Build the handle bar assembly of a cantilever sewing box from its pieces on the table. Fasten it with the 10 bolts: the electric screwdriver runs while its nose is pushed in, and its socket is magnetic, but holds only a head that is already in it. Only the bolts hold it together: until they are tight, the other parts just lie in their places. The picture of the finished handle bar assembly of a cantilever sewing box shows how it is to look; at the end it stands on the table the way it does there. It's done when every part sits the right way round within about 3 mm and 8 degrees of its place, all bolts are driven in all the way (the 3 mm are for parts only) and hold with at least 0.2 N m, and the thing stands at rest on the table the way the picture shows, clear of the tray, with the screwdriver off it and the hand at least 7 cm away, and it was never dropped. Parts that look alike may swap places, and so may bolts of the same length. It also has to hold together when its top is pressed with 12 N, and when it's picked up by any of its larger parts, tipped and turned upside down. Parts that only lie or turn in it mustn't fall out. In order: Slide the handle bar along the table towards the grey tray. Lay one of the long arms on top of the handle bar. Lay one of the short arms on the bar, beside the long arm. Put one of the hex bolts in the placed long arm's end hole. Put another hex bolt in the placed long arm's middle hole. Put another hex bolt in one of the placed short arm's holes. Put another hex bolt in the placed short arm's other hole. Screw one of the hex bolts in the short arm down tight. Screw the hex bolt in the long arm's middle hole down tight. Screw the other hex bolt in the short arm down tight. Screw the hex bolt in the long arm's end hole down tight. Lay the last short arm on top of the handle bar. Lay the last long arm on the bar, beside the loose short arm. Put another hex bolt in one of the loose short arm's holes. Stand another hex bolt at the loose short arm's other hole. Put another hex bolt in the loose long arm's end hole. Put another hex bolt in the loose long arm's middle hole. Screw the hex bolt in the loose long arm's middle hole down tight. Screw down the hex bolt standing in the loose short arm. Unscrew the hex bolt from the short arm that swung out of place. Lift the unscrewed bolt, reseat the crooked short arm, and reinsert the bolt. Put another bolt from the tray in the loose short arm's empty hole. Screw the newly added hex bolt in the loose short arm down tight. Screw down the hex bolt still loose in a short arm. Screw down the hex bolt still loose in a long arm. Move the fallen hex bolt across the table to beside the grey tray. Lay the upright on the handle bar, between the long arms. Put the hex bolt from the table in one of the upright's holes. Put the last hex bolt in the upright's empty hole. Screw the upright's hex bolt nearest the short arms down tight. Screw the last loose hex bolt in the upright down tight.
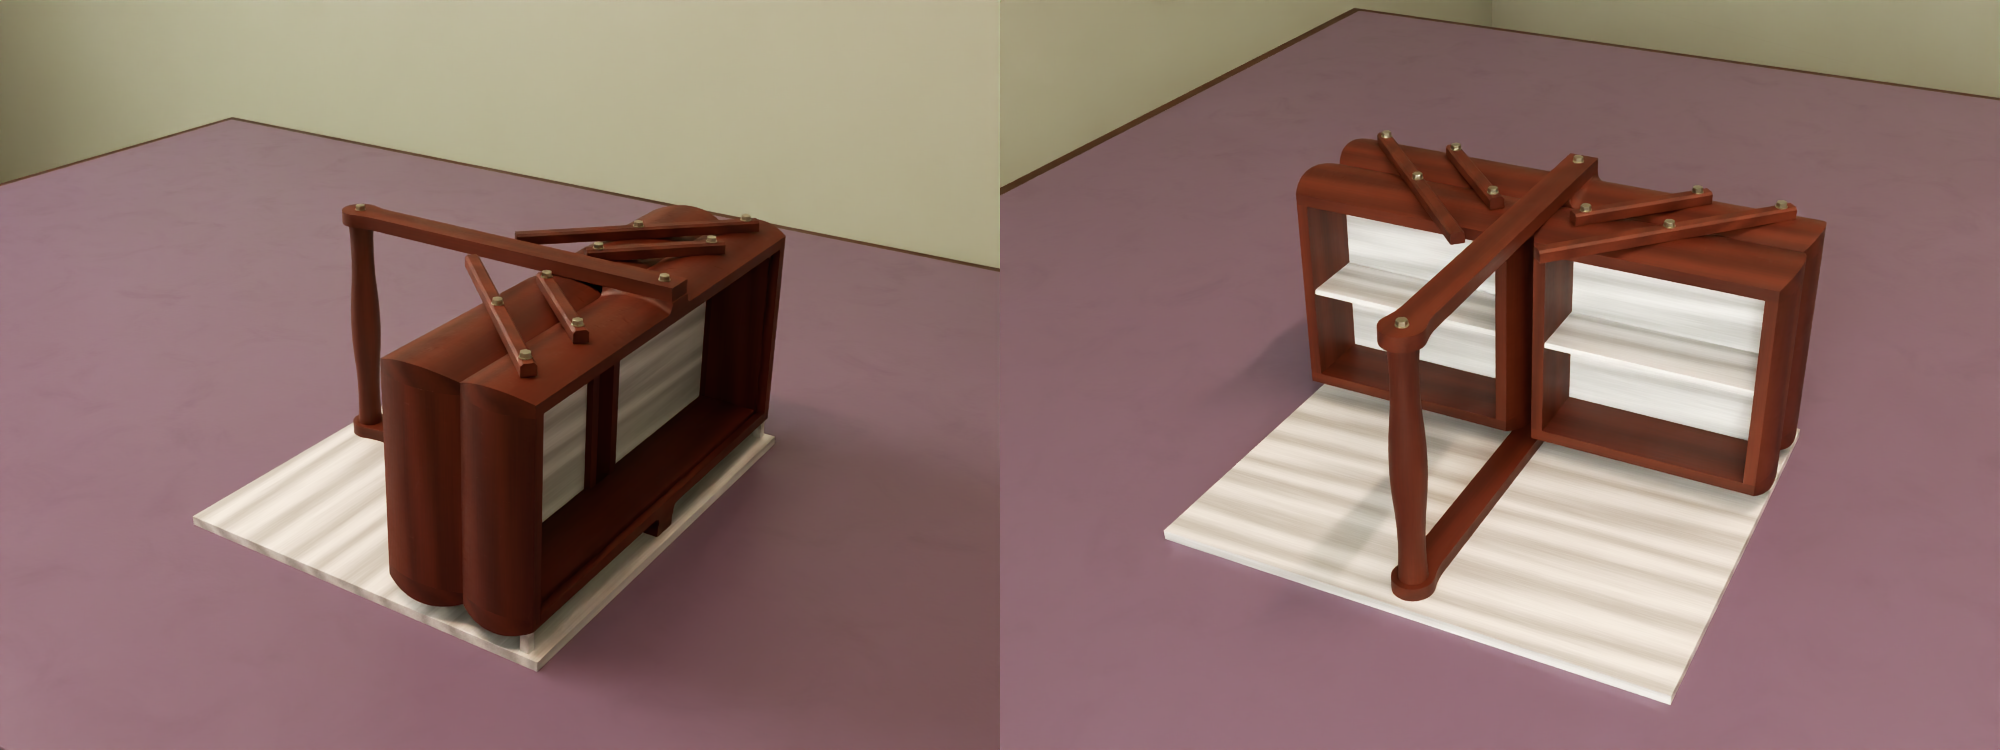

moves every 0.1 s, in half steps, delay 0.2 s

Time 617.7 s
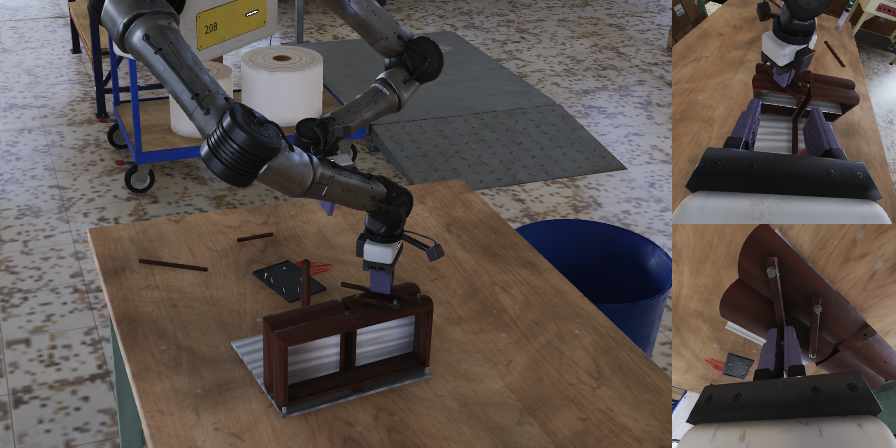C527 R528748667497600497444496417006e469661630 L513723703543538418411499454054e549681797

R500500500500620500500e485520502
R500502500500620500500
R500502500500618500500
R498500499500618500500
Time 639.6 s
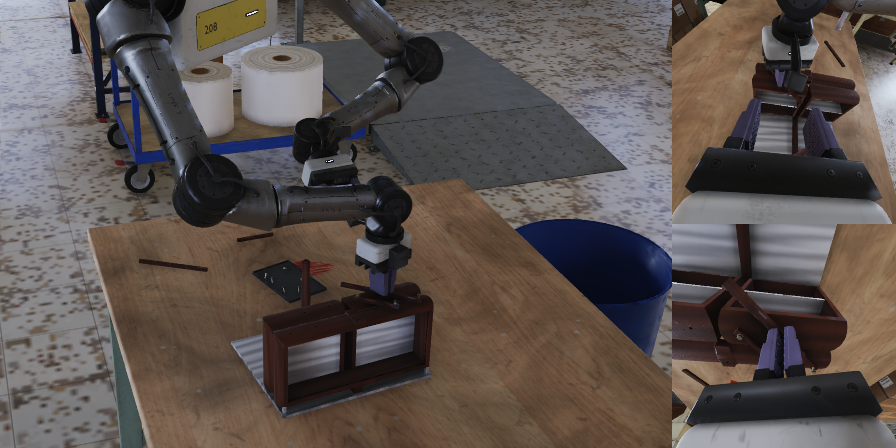C527 R532749667504600502586496552006e454687642 L513723703543538418411499454054e549681797

R500502500500618500500
R500502500500620500500
R500502500500618500500e488526538
R500502500500618500500
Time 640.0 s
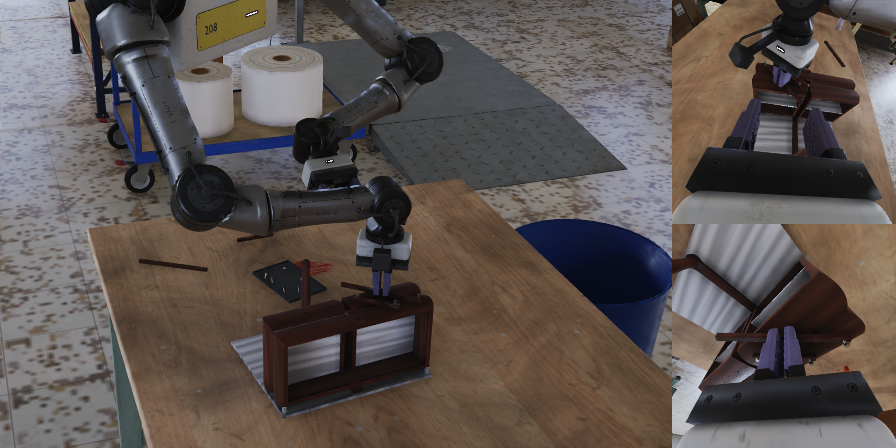C527 R531749666503600498594496465006e451694650 L513723703543538418411499454054e549682797

R500502500500596500514
R500502500498510499504
R498502499498424499500e505480467
R498500499500386500500
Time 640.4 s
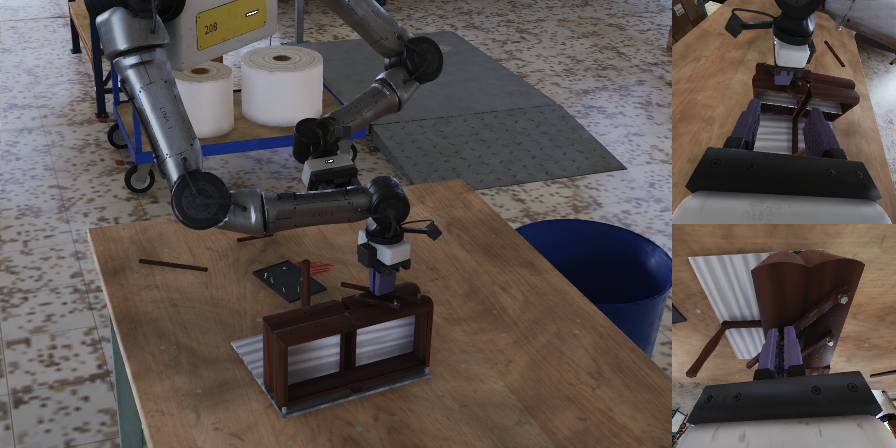C527 R530749665502600497562496421006e449697656 L513723703543538418411499454054e549681797

R500500500500380500500
R502500501500378500500e516468458
R500500500500380500500
R500500497500382500500
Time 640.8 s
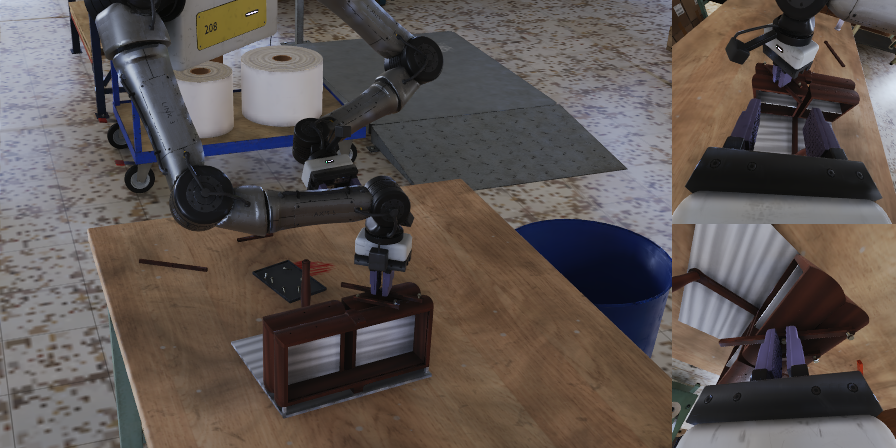C527 R532749666505600499600496508010e452691646 L513723703543538418411499454054e549682797

R500500500500380500500
R502500501500380500500e519466472
R502500501500382500500
R501500498500382500500
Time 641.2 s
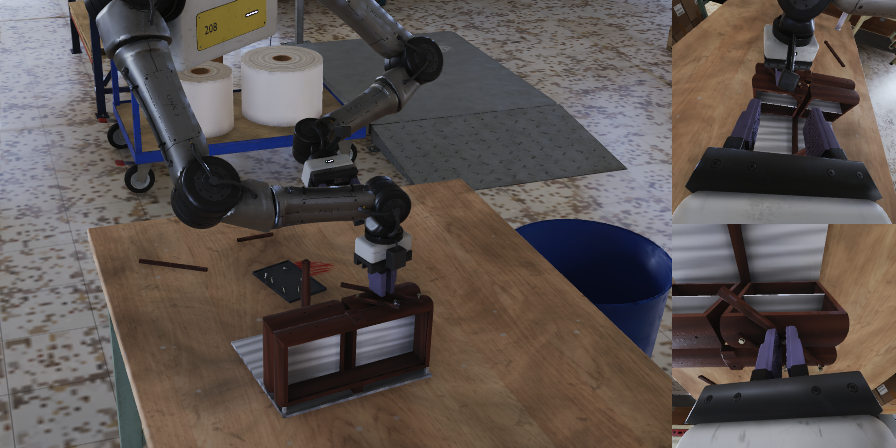C527 R532749668504600503556496583010e455684640 L513723703543538418411499454054e549682797

R498500499502382501500
R500500500499380502500e520468480
R500500500500380500500
R500500500500380500500
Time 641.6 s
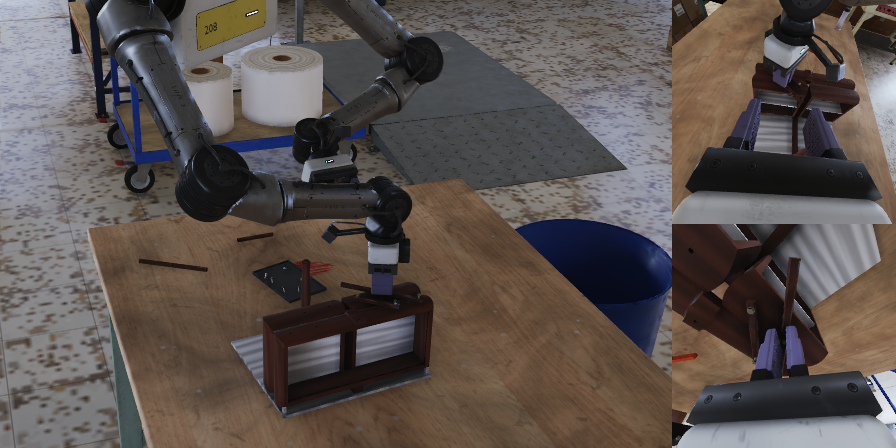C527 R531749669500600504481496598010e459678635 L513723703543538418411499454054e549682797

R499500502500382500500
R499500502500382500500e521468489
R500500500500382500500
R500500500500380500500
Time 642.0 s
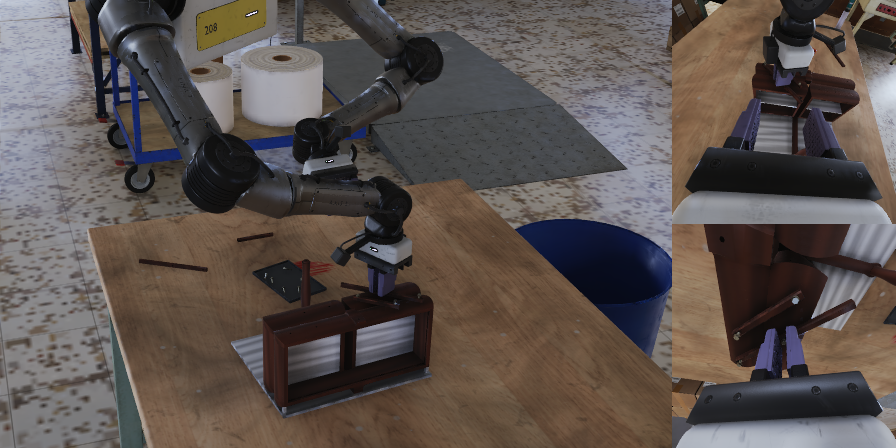C527 R529749669497600503412496547010e462671632 L513723703543538418411499453054e549682797

R499500502500380500500
R502500501500380500500
R502500501500380500500
R500500500500382500500e521472497
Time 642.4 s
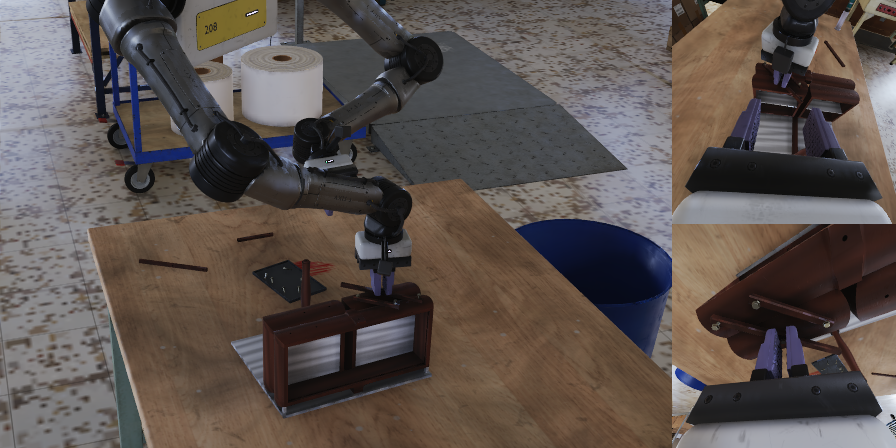C527 R528749668497600499409497460010e466666631 L513723703543538418411499454054e549681797

R500500500500382500500
R500500500500382500500
R500500500500380500490
R500500500500380500500
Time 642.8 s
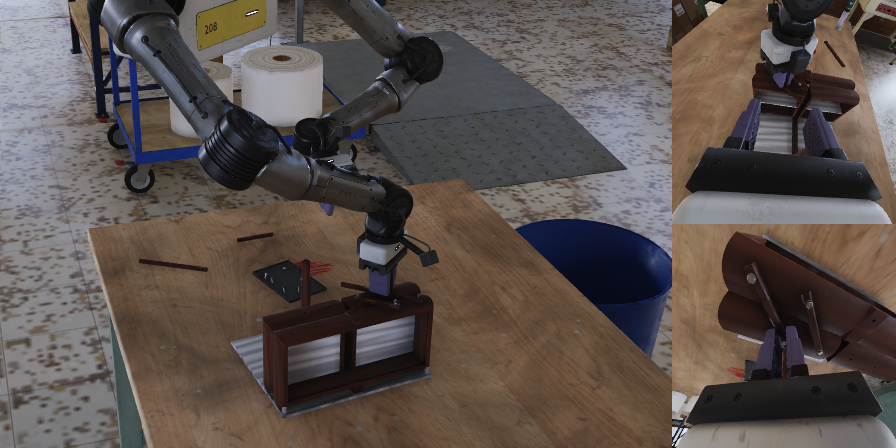C527 R529749666499600496485496401010e470660630 L513723703543538418411499454054e549681797

R499502502500392500500
R500500500500436500500
R500500500500478500500
hold
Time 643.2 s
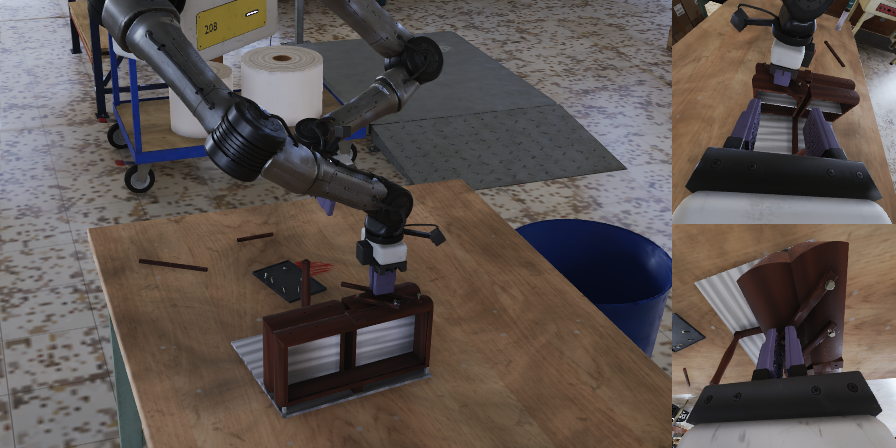C527 R530749665501600496544496410006e472657630 L513723703543538418411499454054e549681797

hold
hold
hold
hold
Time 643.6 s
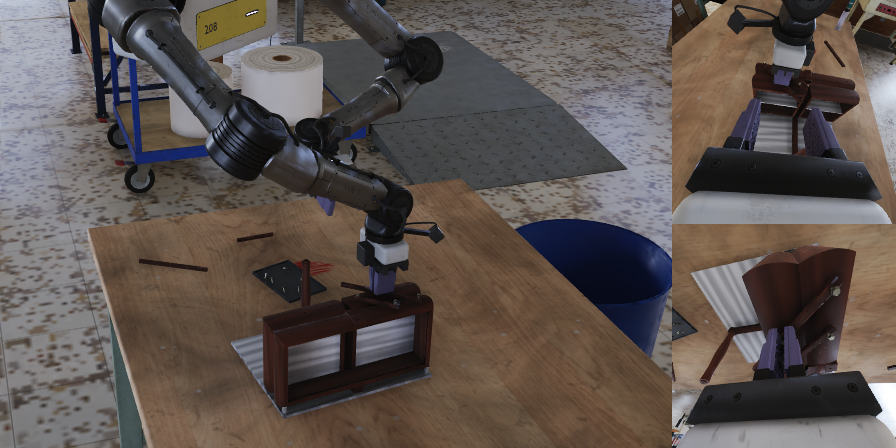C527 R530749666502600496546496411006e472657630 L513723703543538418411499454054e549681797

hold
hold
hold
hold
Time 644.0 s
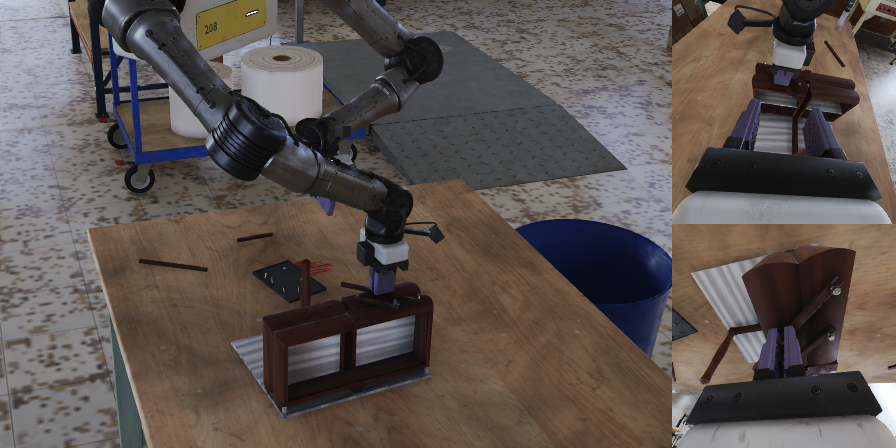C527 R530749666502600496546496411006e472657630 L513723703543538418411499454054e549681797

R500502500500518500500e503498500
R499502502500564500500
R499502502500602500500
R499502502500618500500
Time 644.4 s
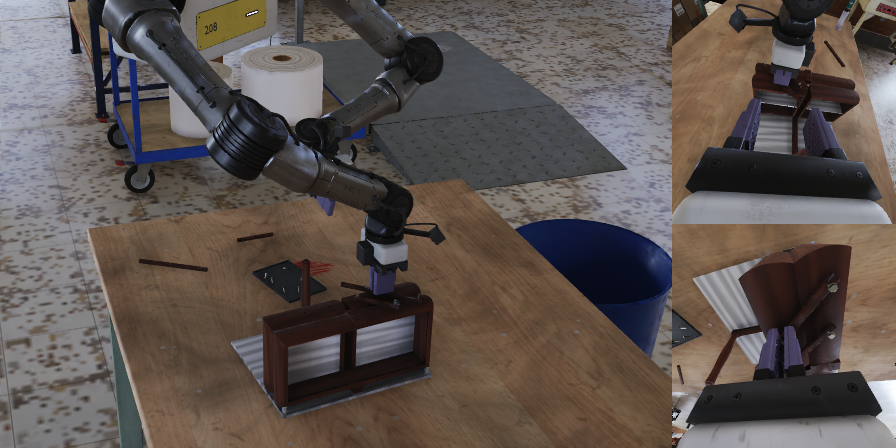C527 R529749666500600496516496401006e472658630 L513723703543538418411499454054e549682797

R499502502502620501500
R499502502502620501500e486520504
R499502502500620500500
R500502500500620500500
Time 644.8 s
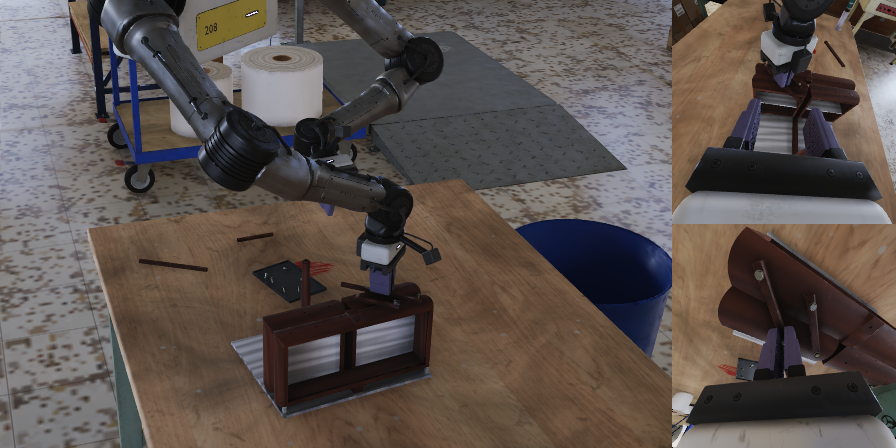C527 R528749667497600498433496426006e468663630 L513722703543538418411499454054e549681797

R500502500500620500500
R500502500500618500500
R500502500500620500500e485524505
R500502500500620500500
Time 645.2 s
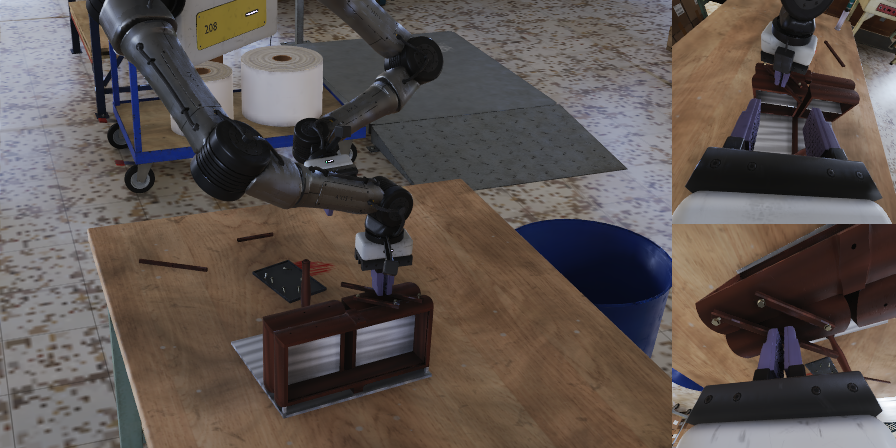C527 R528749668496600500400496495006e464668631 L513723703543538418411499454054e549681797

R500502500500620500500
R500502500500618500500
R500502500501618498500e484526512
R500502500500620500500
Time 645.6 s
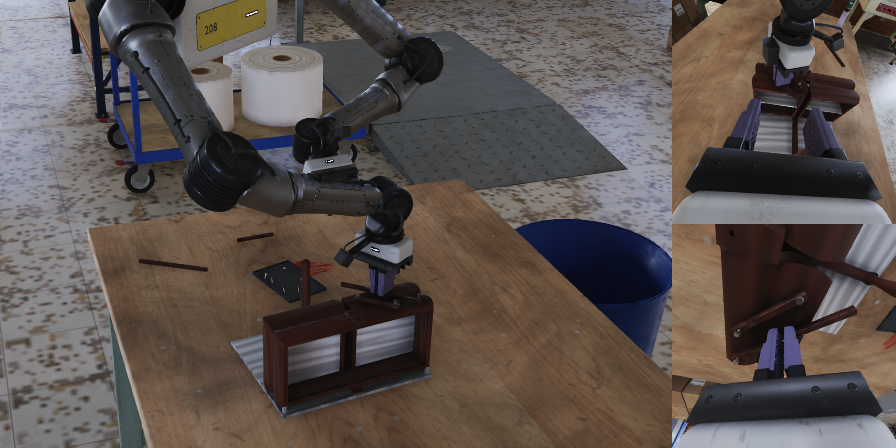C527 R530749669498600504434496575006e461674633 L513723703543538418411499454054e549682797

R500502500500618500500
R500502500500618500500
R500502500500620500500e484530518
R500502500500620500500
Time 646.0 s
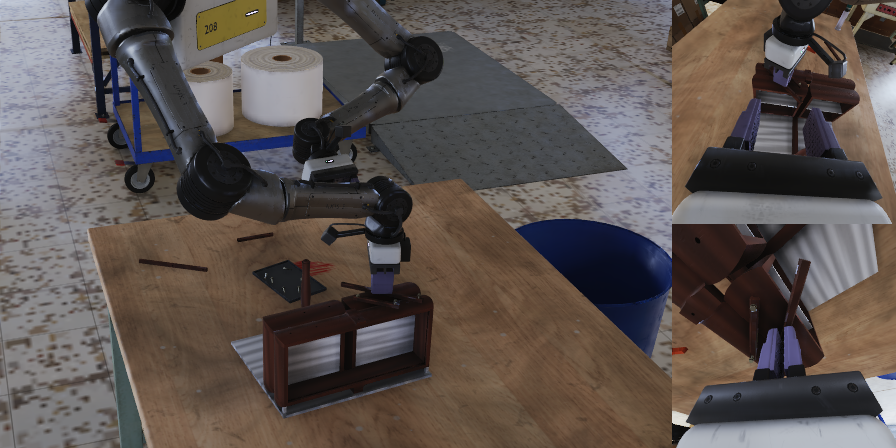C527 R531749669502600504517496598006e457680637 L513723703543538418411499454054e549681797

R500502500498618499500
R500502500498618499500
R500502500500618500500e486528528
R500502500500620500500
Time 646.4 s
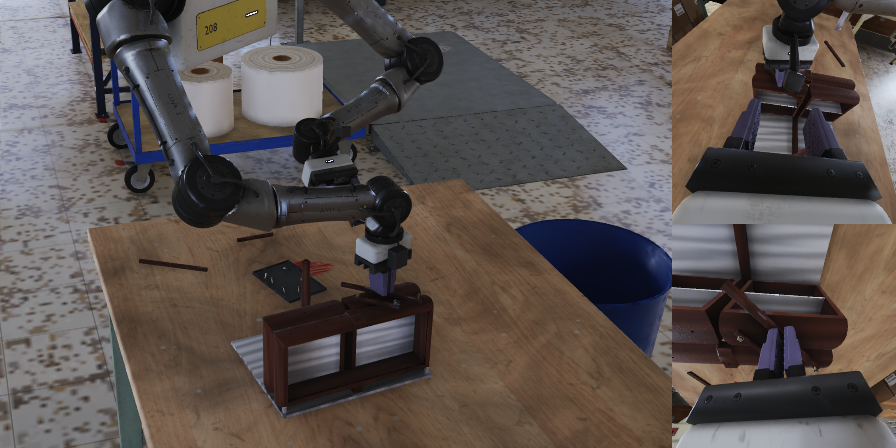C527 R532749667504600501587496549006e453687642 L513723703543538418411499454054e549682797

R500502500500620500500
R500502500500620500500e487528536
R498502499500618500500
R500502500500618500500
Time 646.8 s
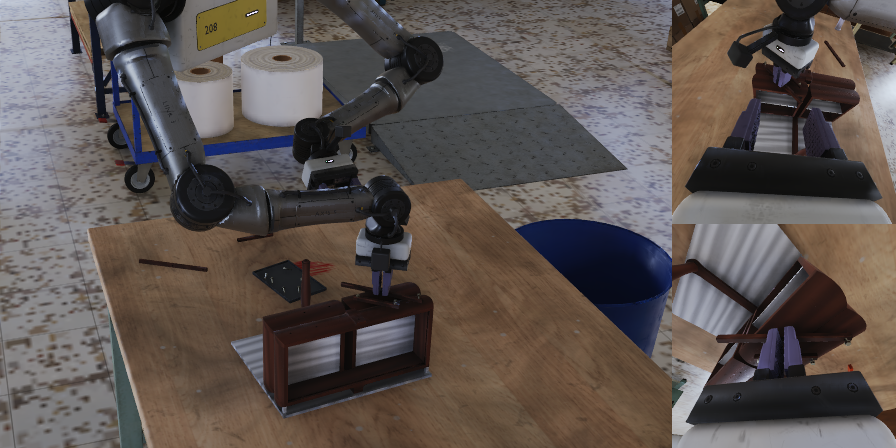C527 R531749666504600498592496462006e451693649 L513723703543538418411499454054e549681797

R498502499499582502514
R498500499499490502504e502496491
R498500499500414500500
R500500497500384500500
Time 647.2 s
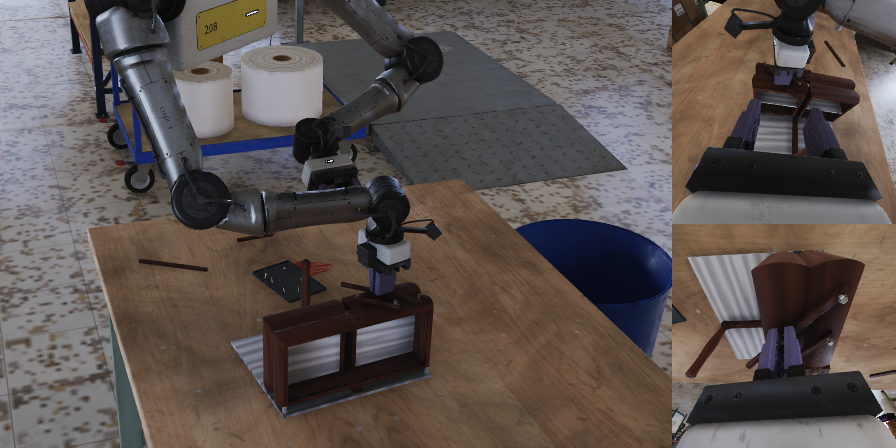C527 R530749665502600497572496431014e450697654 L513723703543538418411499454054e549682797

R502500501500380500500e513468458
R502500501500380500500
R500500500500382500500
R500500500502382501500e515468468
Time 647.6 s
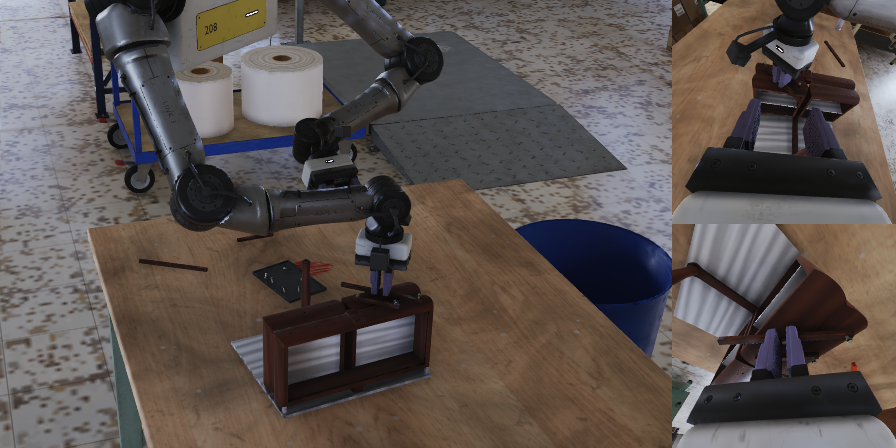C527 R532749666504600499600496502010e452690645 L513723703543538418411499454054e549682797

R500500500502382501500
R500500497500382500500
R499500502500382500500e517468475
R499500502500382500500
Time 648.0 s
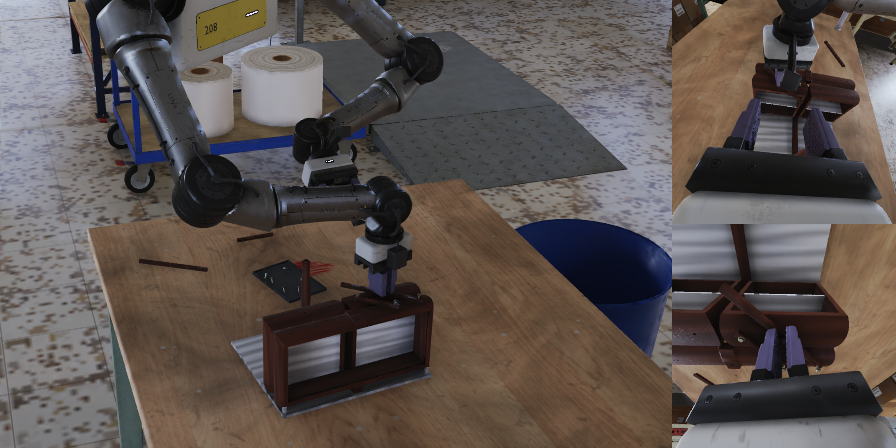C527 R532749668503600503553496585010e455684639 L513723703543538418411499454054e549682797

R501500498500382500500
R502500501502382501500
R502500501502380501500
R500500500500380500500e519468485
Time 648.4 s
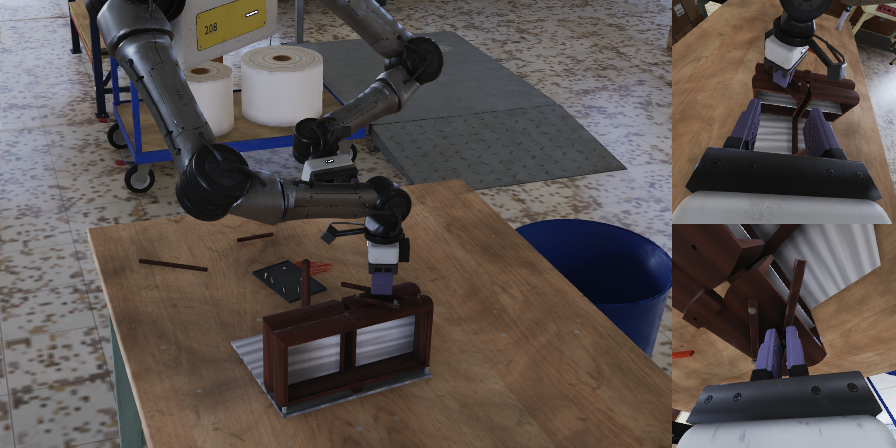C527 R531749669500600504478496597010e459677635 L513723703543538418411499454054e549682797

R498500499500382500500
R500500500500382500500
R502500501500382500500
R500500500500382500500e521470492
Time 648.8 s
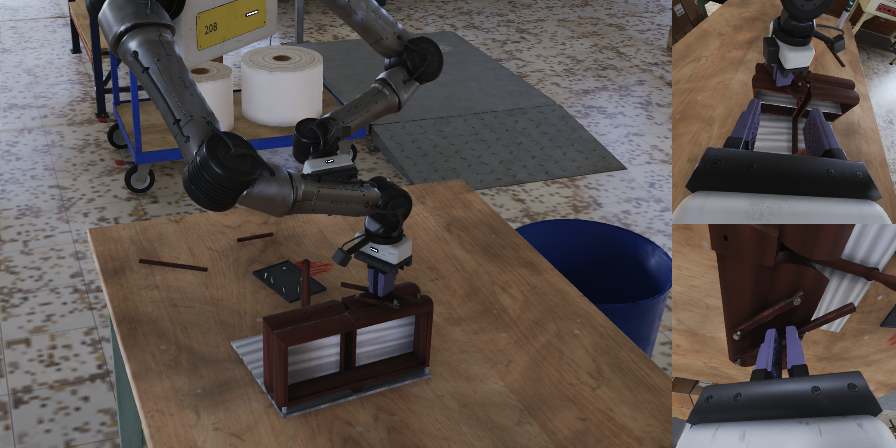C527 R529749669497600502406496533010e462671632 L513723703543538418411499454054e549682797

R500500500500382500500
R500500500500380500500
R499500502500380500500
R499500502500382500500
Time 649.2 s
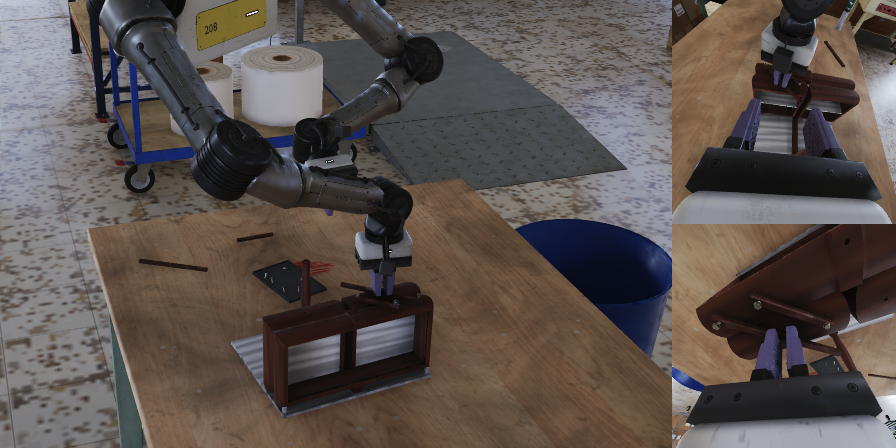C527 R528749668496600499410496457010e466665631 L513723703543538418411499454054e549682797

R500500500500382500500
R500500500500382500500e520472499
R500500500500382500490
R501500498500382500500
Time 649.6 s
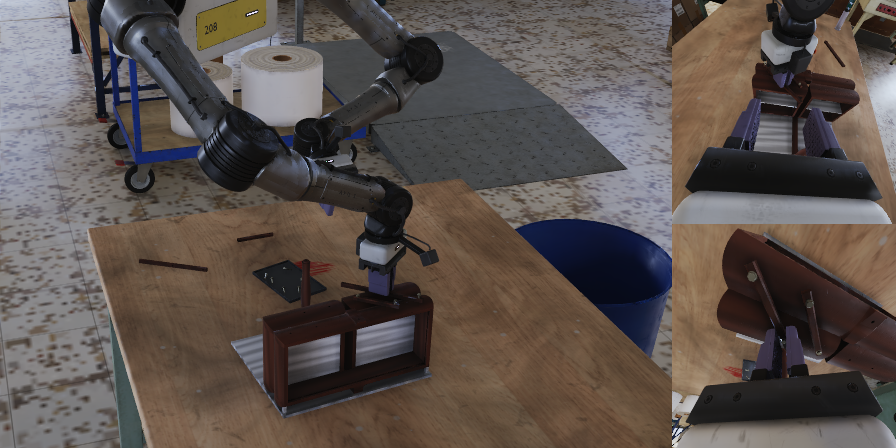C527 R528749666499600496476496403010e470660630 L513723703543538418411499454054e549681797

R500502503502400501500
R500500503500446500500
R500502500500484500500
hold
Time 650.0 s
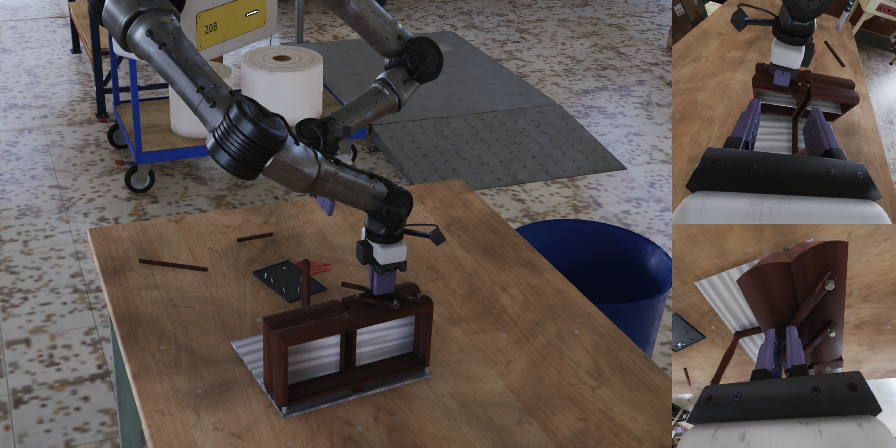C527 R530749666501600496542496410007e472657630 L513723703543538418411499454054e549681797

hold
R499502502500500500500
hold
hold
